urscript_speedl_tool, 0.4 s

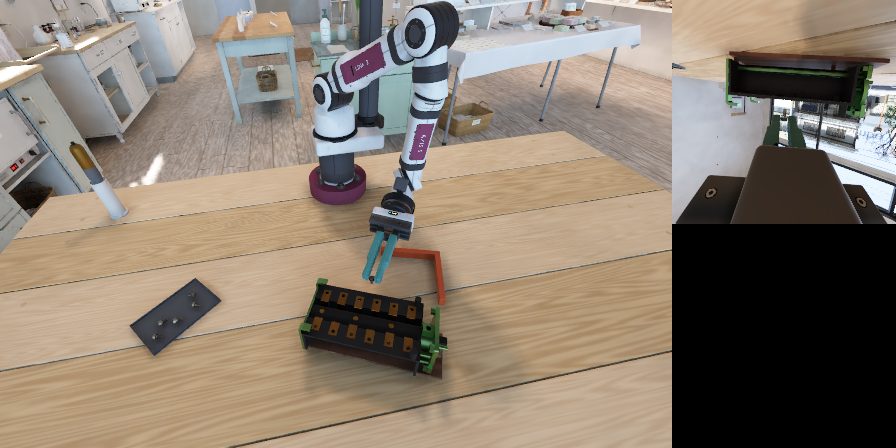R 47 436 352, -39 23 -89, 92 0 -40, 11. Camera 539, -3 66 75, 100 4 0

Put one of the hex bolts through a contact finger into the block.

speedl(in_tool([-0.006, 0.041, 0.064, 0.00, 0.00, 0.00]), a=5)
rq_move(254)
